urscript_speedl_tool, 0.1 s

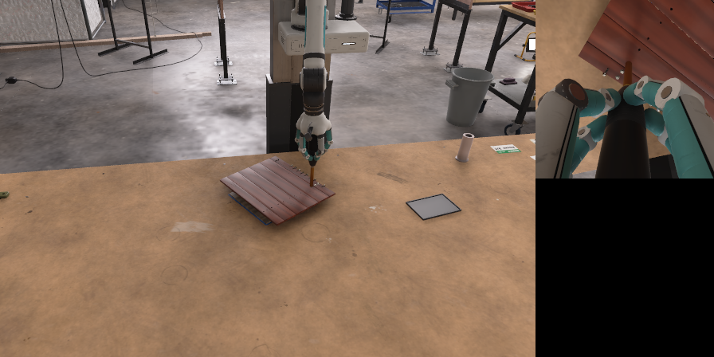R 147 694 1170, 6 100 4, -36 -1 93, 27, tips 0 -20 146, 18 -12 146, 16 16 146, -9 21 145, -21 -2 145. Base. Camera 864, 0 56 83, 100 0 0

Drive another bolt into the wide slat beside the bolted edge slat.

speedl(in_tool([0.001, 0.001, 0.007, 0.00, 0.00, 0.00]), a=5)
rq_move(235)
set_thumb([0.000, 0.000, 0.000])
set_index([0.000, 0.000, 0.000])
set_middle([0.000, 0.000, 0.000])
set_ring([0.000, 0.000, 0.000])
set_little([0.000, 0.000, 0.000])
set_base([0.000, 0.000, 0.00])
